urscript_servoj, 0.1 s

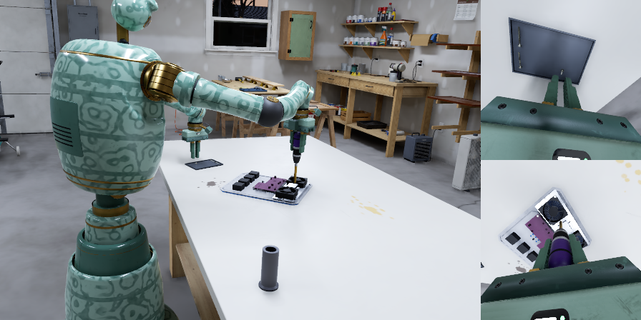R joints 73 52 -57 77 113 -120 -116, 554 -405 170, 1 0 -100, -7 -100 0, 32. L joints 83 24 -101 86 102 -86 170, 500 105 42, 0 0 -100, -98 18 0, 12. Torso joints 306. Base. Camera -716 -1223 557, 72 63 -28, 66 -75 4
servoj([1.2753, 0.9087, -1.0009, 1.3400, 1.9713, -2.0924, -2.0281]) # right
rq_move(182) # right
servoj([1.4572, 0.4146, -1.7569, 1.4946, 1.7779, -1.5064, 2.9622]) # left
rq_move(227) # left
set_torso([0.306])
set_base([0.000, 0.000, 0.0000])

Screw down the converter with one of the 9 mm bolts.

servoj([1.2742, 0.9060, -1.0008, 1.3386, 1.9683, -2.0905, -2.0283]) # right
rq_move(255) # right
servoj([1.4483, 0.4108, -1.7589, 1.4861, 1.7692, -1.4985, 2.9660]) # left
set_base([0.000, 0.000, 0.0001])
